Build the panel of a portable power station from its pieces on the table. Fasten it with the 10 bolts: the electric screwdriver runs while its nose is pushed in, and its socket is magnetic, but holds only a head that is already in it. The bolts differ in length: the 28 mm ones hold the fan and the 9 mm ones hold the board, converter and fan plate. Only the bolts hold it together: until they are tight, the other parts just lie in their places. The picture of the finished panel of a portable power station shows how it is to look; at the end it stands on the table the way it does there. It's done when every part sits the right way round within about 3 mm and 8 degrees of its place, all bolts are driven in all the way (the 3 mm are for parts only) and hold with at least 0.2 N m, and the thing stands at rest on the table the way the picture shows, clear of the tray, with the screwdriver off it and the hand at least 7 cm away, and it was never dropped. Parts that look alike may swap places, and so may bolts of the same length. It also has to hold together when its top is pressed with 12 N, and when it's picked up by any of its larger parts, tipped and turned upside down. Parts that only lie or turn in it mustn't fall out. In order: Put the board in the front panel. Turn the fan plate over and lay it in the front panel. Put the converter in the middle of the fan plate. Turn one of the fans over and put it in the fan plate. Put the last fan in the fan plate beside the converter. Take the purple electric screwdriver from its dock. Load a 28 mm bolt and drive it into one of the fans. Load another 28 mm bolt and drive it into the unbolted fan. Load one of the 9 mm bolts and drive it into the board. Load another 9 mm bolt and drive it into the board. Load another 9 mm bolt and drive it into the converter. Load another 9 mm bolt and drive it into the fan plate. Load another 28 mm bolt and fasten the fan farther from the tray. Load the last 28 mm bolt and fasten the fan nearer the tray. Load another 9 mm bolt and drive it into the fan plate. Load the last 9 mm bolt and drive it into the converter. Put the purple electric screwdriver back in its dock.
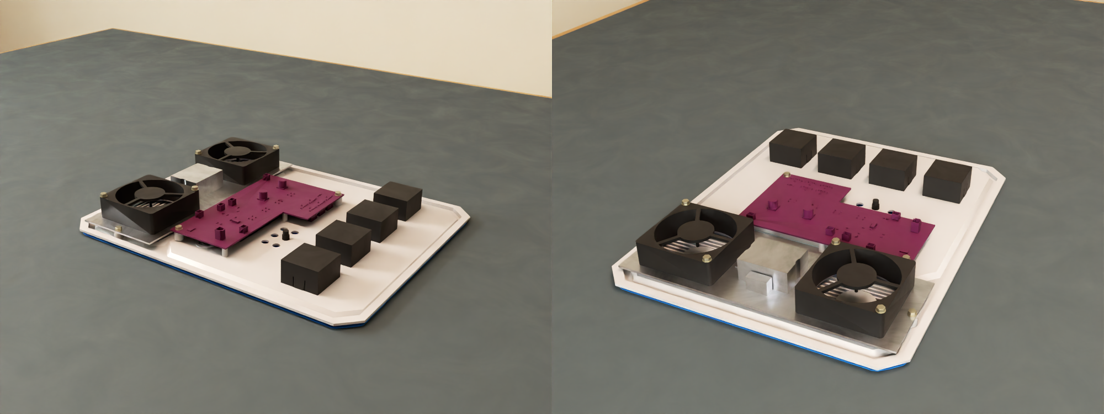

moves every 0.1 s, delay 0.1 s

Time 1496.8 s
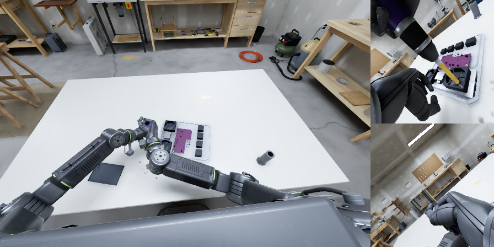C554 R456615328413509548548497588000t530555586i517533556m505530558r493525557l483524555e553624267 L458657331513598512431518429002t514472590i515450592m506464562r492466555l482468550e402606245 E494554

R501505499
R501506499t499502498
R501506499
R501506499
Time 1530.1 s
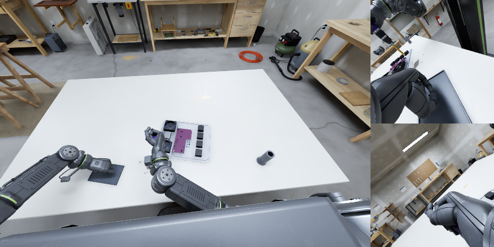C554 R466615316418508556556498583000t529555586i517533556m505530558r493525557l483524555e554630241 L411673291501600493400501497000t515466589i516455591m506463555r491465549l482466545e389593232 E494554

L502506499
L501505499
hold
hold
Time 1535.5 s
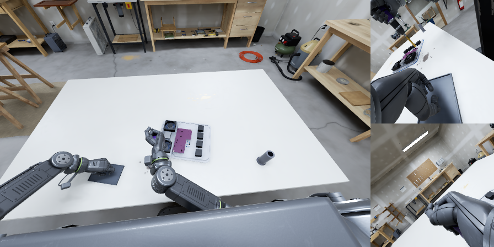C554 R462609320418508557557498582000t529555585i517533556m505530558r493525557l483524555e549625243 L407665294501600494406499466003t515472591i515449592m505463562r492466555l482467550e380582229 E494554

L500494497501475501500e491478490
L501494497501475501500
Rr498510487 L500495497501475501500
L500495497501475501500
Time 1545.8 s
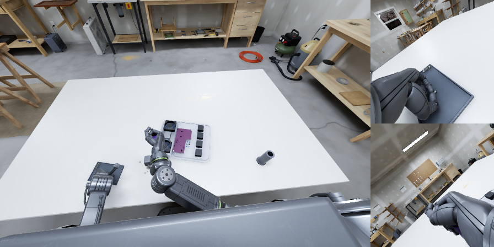C554 R465615317418508556556498583000t529555585i517533556m504530558r492525557l483524555e553630241 L411676292509597522594500465000t515467589i516454590m505463557r492466551l482466547e438623198 E494554

L501500500t500499500i500501500r500499498
Lt500499500i500502500l500499499
L501501499t500498500
Lr499499499
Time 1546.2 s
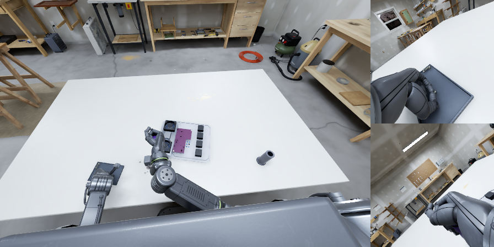C554 R465615317418508556556498583000t529555585i517533556m504530558r492525557l483524555e553630241 L411676292508597522594500465000t515467589i516455590m505463555r492465549l482466545e438623199 E494554

Lm500499500
hold
hold
Ri501506492
Rr500510487
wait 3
Li500502499
Rr499510487 Le551511509
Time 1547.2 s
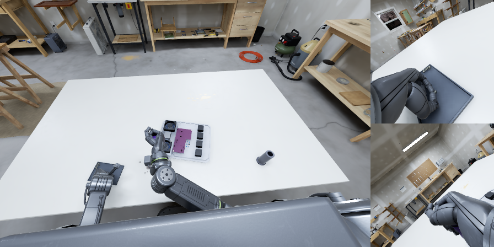C554 R465615317418508556556498583000t529555585i517533556m505530558r493525557l483524555e553630241 L410676292508597523594500465000t515466589i516455590m505463555r491465549l482465545e437623199 E494554

hold
L501501499
Rt499501499r498510487
hold
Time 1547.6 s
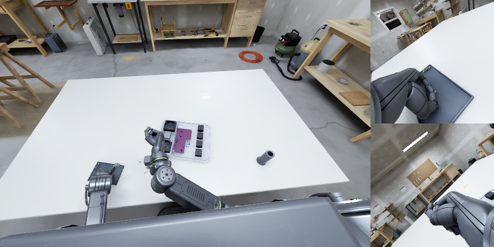C554 R466614317418508556556498583000t529555585i517533556m505530558r493525557l483524555e553630241 L411676292509597523594500465000t515466589i516455590m505462555r491465549l482465545e449625201 E494554

hold
Rl498510484
Ri500505492
hold
hold
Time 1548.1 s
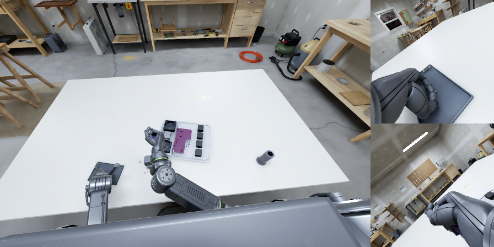C554 R465614317418508556556498583000t530555586i517533556m505530558r493525557l483524555e553630241 L410676292508597523594500465000t515466589i516455590m505462555r491465549l482465545e450625201 E494554

Rm500508485
hold
Rl499511484
hold
hold
hold
hold
Rr499510487
hold
hold
Rt500502500
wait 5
Rt499502498
Rm499508485
hold
Li501503499
Rt499501499
hold
Rl499511483
L501499499e494498498
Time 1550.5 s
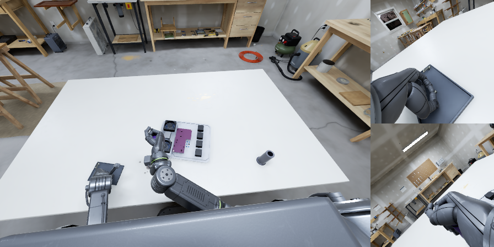C554 R465614317418508556556498583000t530555585i517533556m505530558r493525557l483524555e553630241 L410676292508597523594500465000t515466589i516455591m505462555r491465549l482465545e450625201 E494554

L501498499e490498497
L500496499e487497496
L500493499e486497496
L501490499t500498499e485497495
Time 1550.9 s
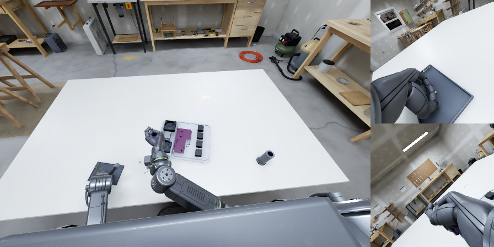C554 R465615317418508556556498583000t530555585i517533556m505530558r493525557l483524555e553630241 L410676292508597522594500465000t515467590i517455591m505462555r491465549l482465545e448625200 E494554

L501486500501501500500e481495494
L501483500501502500500e475494493
L503482501500505501500
L506486501499509502500e476492493
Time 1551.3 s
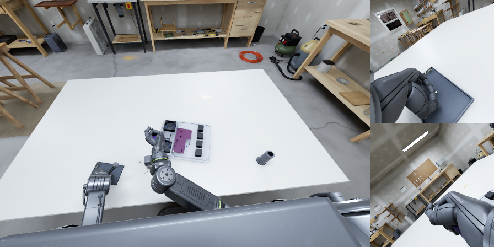C554 R465615317418508556556498583000t530555585i517533556m505530558r493525557l483524555e553630241 L410672292508597523593500464000t515467590i517455591m505462555r491465549l482465545e443624198 E494554

R497499494502498499500r500510486 L508490501498514503500
R493499487505494497500t499501500 L510493502498518503500
R487500477508490495500l498510484 L512494503497521504500
R483501470511486493500 L513495503497523504500
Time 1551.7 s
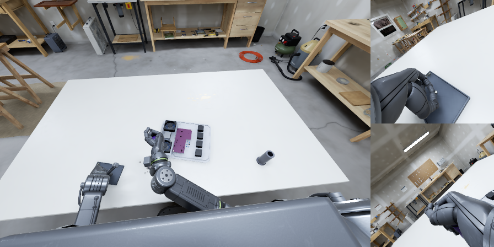C554 R465615315417508555555496584000t530555585i517533556m505530558r493525557l483524555e554630241 L412669292508598520588502453000t515467590i517455591m505462555r491465549l482465545e436621196 E494554

R481503464514484492500 L514495503497525504500
R480505461515482491500r499510487 L515496503497526504500
R481506458516481491500 L515495504497526504500
R483508457516481491500 L514496504496526504500
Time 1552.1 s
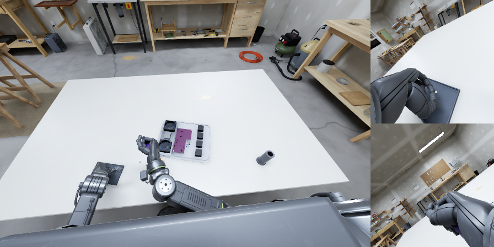C554 R459615305410508543541481589000t530555586i517533556m504530558r493525557l482524555e558630242 L416668293508599515574504433000t515467590i517455591m505462555r491465549l482465545e427618195 E494554

R485510457516481491500 L514495504496526505500
R487512457516481491500r498510487 L514495504497526505500e464483508
R489514458516481491500l499511483 L514495503497526505500
R491515458516481491500 L515495503497526504500
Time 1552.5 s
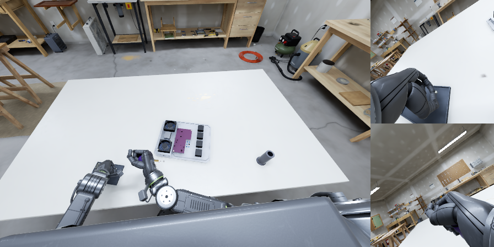C554 R453618292404511526521463591000t530555586i517533556m504530558r493525557l482524555e563629245 L420667295507599509553504415000t515466589i517455591m505462555r491465549l482465545e418614197 E494554

R493516460516481491500 L515495503496526504500
R494518460516481491500 L515495503496526503500
R496519461516480491500e513494526 L515497503496526502500
R498520462516480491500m500508485 L515498503497526501500
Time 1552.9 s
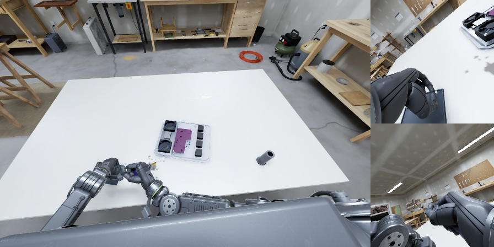C554 R450623279402516510500447585000t530555586i517533556m504530558r492525557l483524555e567629249 L425665296503600504527502404000t515466589i517455591m505462555r491465549l482465545e407609201 E494554

R501521464516480490500 L514500503497525498500
R503522466517481490500 L513501504496525496500
R505523467517481491500t499502499 L513502504496525494500t501497500
R506523468517481491500 L513502504496525492500
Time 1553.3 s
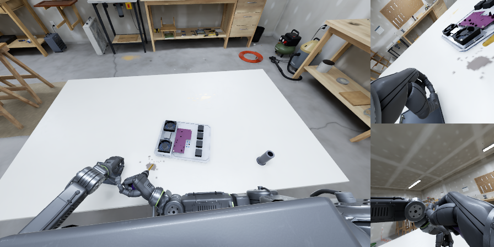C554 R449630267403525493478435573000t530555586i517533556m504530558r492525557l483524555e570627257 L429665297504600499500499400000t515466589i517455591m505462555r491465549l482465545e398603207 E494554

R508524470516481491500i499505492 L513503504496525491500
R510525471516481490500 L512503504496524491500t501497499i500503498
R511525473517481491500 L512503504496524491500i500504498
R512525475517480491500 L512502504496524491500
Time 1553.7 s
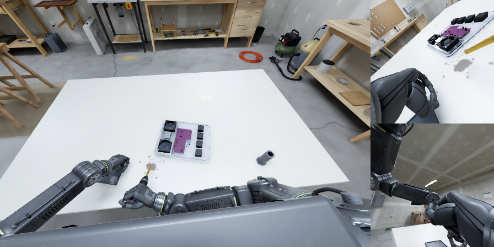C554 R451638257409536480460427555000t529555586i517533556m504530558r492525557l483524555e572624264 L433667298511599492473495404000t515466590i516455591m505462555r491465549l482465545e391596216 E494554

R513525478517480491500l499511484 L512503504495524491500
R515526480517481490500 L512503504495525491500t500497498
R516526482517481490500r499510487 L513503504496525491500
R517525484517481491500 L514502504496525491500
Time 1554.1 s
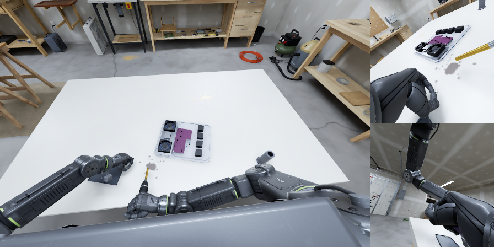C554 R455646250417548470444424532000t529555586i517533556m504530558r492525557l483524555e572620273 L437668299516597484449494414000t516466590i516455591m505462555r491465549l482465545e388594225 E494554

R518525487517481491500 L515502504496525491500
R519524489517481491500 L515503505496525491500
R515527494516481491500 L514504505496523492500
R509531498515482491500m500508486 L512506504497522493500
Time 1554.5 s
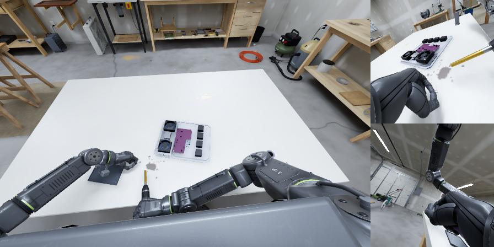C554 R461654245429560464433426507000t529555586i517533556m504530558r493525557l483524555e570615282 L441669300520595474428496430000t516466590i516456591m505462555r491465549l482465545e392598232 E494554

R497532505512486493500 L510511503497517494500
R487531510t499501499 L508515502498513496500
R483525512e468498503 L505516501
R485518512i500505492 L503514500500504499500
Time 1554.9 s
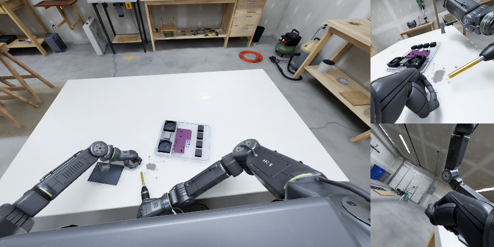C554 R461665245439570462429431487000t529555586i517533556m505530558r493525557l483524555e560610290 L444672301521592467416500446000t516466590i516456591m505462555r491465549l482465545e397603239 E494554

R490511510 L502510499
R494507508e492502497 L502508499500501500500
R497504506 Lt499497498
Rl498510484
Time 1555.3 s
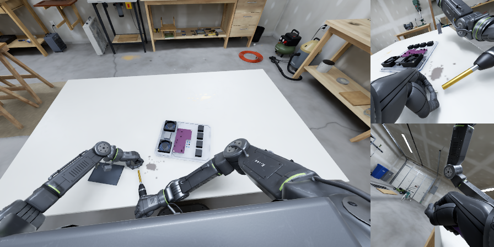C554 R457670248441571462428432485000t529555585i517533556m505530558r493525557l483524555e554610290 L445676301521592466414501450000t516466590i516456591m505462555r491465549l482465545e400605241 E494554

R500501501502500500500
Lt499497499
R501499500502500500500
R501499500l499511484
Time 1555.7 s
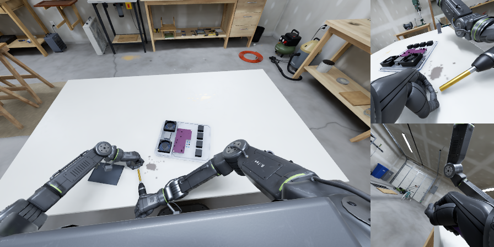C554 R457671249441571462428432485000t529555585i517533556m505530558r493525557l482524555e553610289 L445677301520592466413501450000t516466590i516456591m505462555r491465549l482465545e400606241 E494554

hold
hold
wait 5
L501501500
hold
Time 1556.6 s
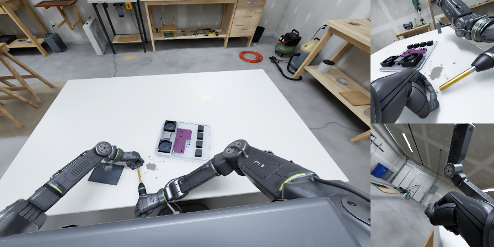C554 R457671249441571463428432485000t529555585i517533556m505530558r493525557l483524555e554610289 L445677301520592466413501450000t516466590i516456591m505462555r491465549l482465545e400606241 E494554

hold
L501502499
hold
hold
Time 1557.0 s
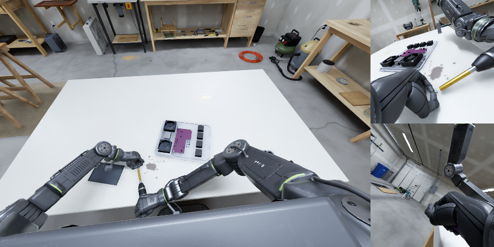C554 R457671249441571463428432485000t529555585i517533556m505530558r493525557l483524555e553610289 L445677301520592466413501450000t516466590i516456591m505462555r491465549l482465545e400606242 E494554

hold
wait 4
Lt498497499e505507496
hold
hold
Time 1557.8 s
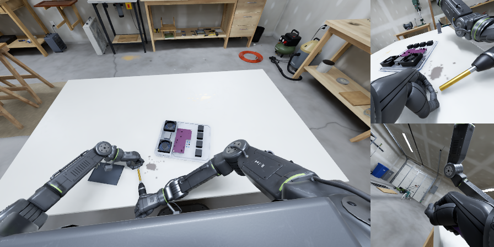C554 R457671249441571463428432485000t529555585i517533556m505530558r493525557l483524555e553610289 L445677301520592466413501450000t516466590i516456591m505462555r491465549l482465545e400606241 E494554

L501501499
hold
hold
hold
hold
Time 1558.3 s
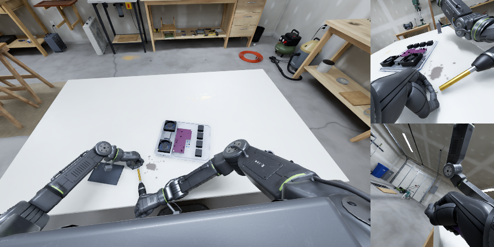C554 R457671249441571463428432485000t529555585i517533556m505530558r493525557l483524555e554610289 L445677301520592466413501450000t516466590i516456591m505462555r491465549l482465545e401607241 E494554

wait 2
L500502499
hold
Ri500505491
L501501499
Rl499511485
hold
L501502499
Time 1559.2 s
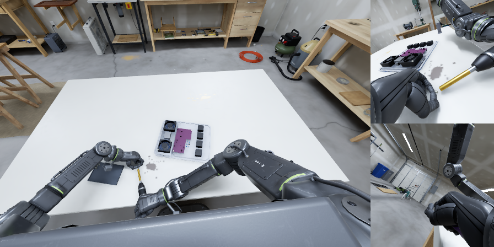C554 R456671249441571463428432485000t529555585i517533556m505530558r493525557l483524555e553610289 L445677301520592466413501450000t516466590i516456591m505462555r491465549l482465545e401607241 E494554

hold
hold
L501501499
hold
hold
Rl498510484 L500502499
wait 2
L501501499
hold
L501502499
hold
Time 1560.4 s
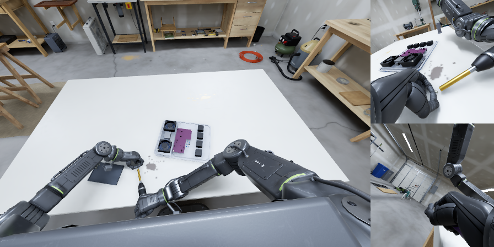C554 R457671250441571463428432485000t529555585i517533556m505530558r493525557l482524555e553610289 L445677301520592466413501450000t516466590i516456591m505462555r491465549l482465545e401607241 E494554

hold
hold
hold
hold
Rl499511484
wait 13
Ri501505492
Rt499501500
Rl498510484
hold
Ri500505492
hold
hold
Rt499502499
hold
Rm499508485
hold
hold
Rt499502498l499511484
hold
hold
hold
hold
hold
hold
Rt499501500
hold
Rm499508486
hold
hold
Rl498510484
hold
hold
R502501501
R503503502
R503504503
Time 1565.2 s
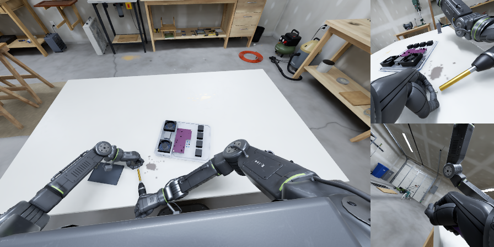C554 R457671250441571463428432485000t529555586i517533556m504530558r493525557l482524555e554610289 L445677301520592466413501450000t516466590i516456591m505462555r491465549l482465545e401607241 E494554

R502503503
R501502502e501502497 L500501499
R500501502
R500501503t500501499
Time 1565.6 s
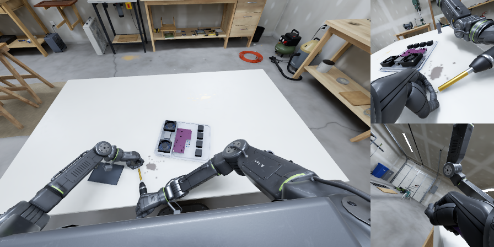C554 R457672250441571463428432485000t529555586i517533556m504530558r493525557l482524555e553610289 L445677301520592466413501450000t516466590i516456591m505462555r491465549l482465545e401607241 E494554

R499501503l499511484
R499501503 L501502500
R499500503i499505492
R500500503501500500500
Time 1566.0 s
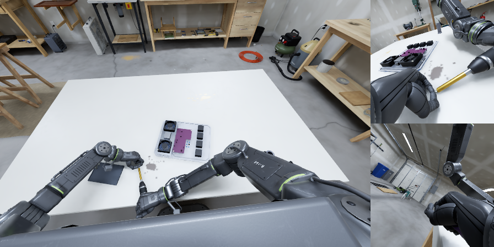C554 R457673251440571463428432484000t530555585i517533556m504530558r493525557l483524555e553611289 L445677301520592466413501450000t516466590i516456591m505462555r491465549l482465545e401607241 E494554

R500500504
R499500504
R499500505
R499500504 L500503498
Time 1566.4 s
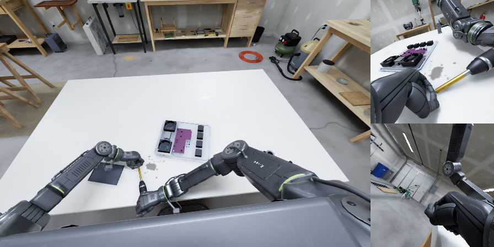C554 R456673252440571463428432484000t530555585i517533556m504530558r493525557l483524555e552611289 L445677302520592466413501450000t515466590i516456591m505462555r491465549l482465545e401607241 E494554

R499500504m500508486
R499500505 L500502498
R499500505t499501500
R499500505
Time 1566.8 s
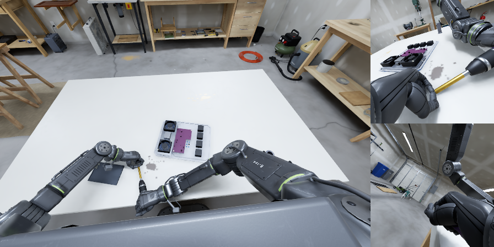C554 R456673253440571464428432484000t530555585i517533556m505530558r493525557l483524555e552611289 L445677302520592466414501450000t515466589i516455591m505462555r491465549l482465545e401607241 E494554

L501503497
L501503497
L501502497
R500500501 L501503496
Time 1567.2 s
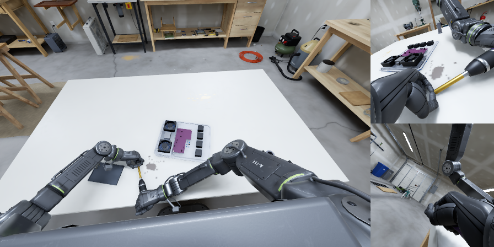C554 R455673254440572464428432484000t530555586i517533556m505530558r493525557l483524555e552610289 L445677302520592466414501450000t514465589i516455591m505462555r491465549l482465545e401607241 E494554

hold
R501499500t499502499 Lt500498500
R502499498
R503499497
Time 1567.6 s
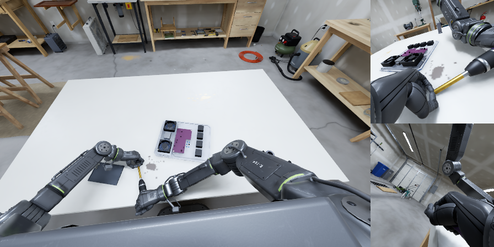C554 R455673254440572464428432484000t530555586i517533556m505530558r493525557l483524555e552610289 L444677302520592466414501450000t514465589i516455591m505462555r491465549l482465545e401607241 E494554

R503499497
R502498497l498510484
hold
L501502497t500499500
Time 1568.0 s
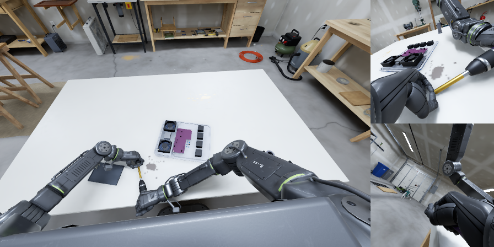C554 R456673253440572464428432484000t529555586i517533556m504530558r493525557l483524555e552610289 L445677302520592466414501450000t514465589i516455591m505462555r491465549l482465545e401607241 E494554

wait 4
Rt499502498
hold
hold
Rt499501499l499511484
hold
hold
Lt500499500i500502499
R502499498t499501500 Lt500501500i500499500
R502499497i500505492
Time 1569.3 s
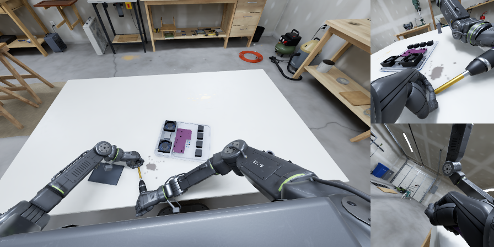C554 R456673252441571463428432484000t529555585i517533556m504530558r493525557l483524555e552610289 L445677301520592466413501450000t514466589i516455591m505462555r491465549l482465545e401607240 E494554

R503498496 Lt500502500i500498500
R503498496 Lt500502501
R503496495 L501500498t500503501
R503495495 Li499498501
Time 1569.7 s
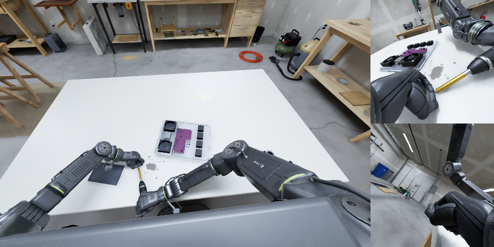C554 R457673252441571463428432484000t529555585i517533556m505530558r493525557l483524555e553611289 L445677301520592466413501450000t514466588i516454590m505462555r491465549l482465545e401607241 E494554

R503494494 L500499498i499497501
R503495495 Lt499503501
Lt499503501i499498501
Lt499502501i499498501
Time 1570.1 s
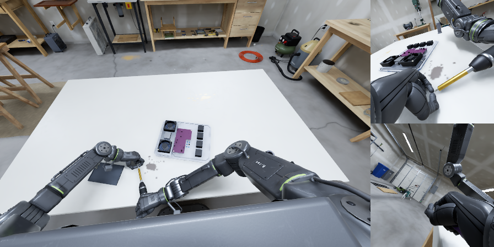C554 R457671250441571463428432484000t529555585i517533556m505530558r493525557l483524555e555611288 L445677301520592466413501450000t514468588i516452590m505462555r491465549l482465545e401607240 E494554

hold
hold
Li500500501
hold
hold
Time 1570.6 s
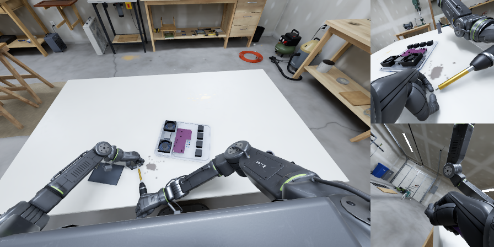C554 R457671250441571463428432484000t529555585i517533556m505530558r493525557l483524555e555611288 L445677301520592466414501450000t514469589i515452591m505462555r491465549l482465545e401607240 E494554

hold
Lt500500501
hold
Rt500502499
Li500501500
Lt500499500
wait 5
Rl498510483
hold
Lt499500499
hold
Rt499501499l499511484 Li500500499
hold
Lt501499501
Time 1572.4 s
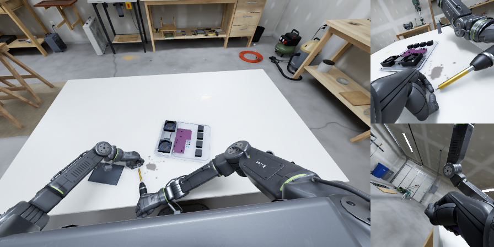C554 R457671250441571463428432484000t530555585i517533556m505530558r493525557l483524554e555611288 L445677301520592466414501450000t513468588i516453591m505462555r491465549l482465545e401607240 E494554

Lt501499501
hold
Li500500501
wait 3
Lt500501500
hold
hold
Rt499501500
hold
hold
Rl499511485
hold
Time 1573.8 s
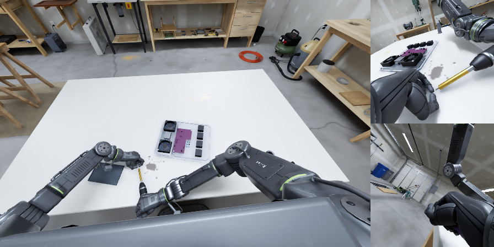C554 R457671250441571463428432484000t529555586i517533556m505530558r493525557l483524554e555611288 L445677301520592466414501450000t514468589i516453591m505462555r491465549l482465545e401607240 E494554

Li499499500
Rt499502499
Lt499500500
Lt499500501
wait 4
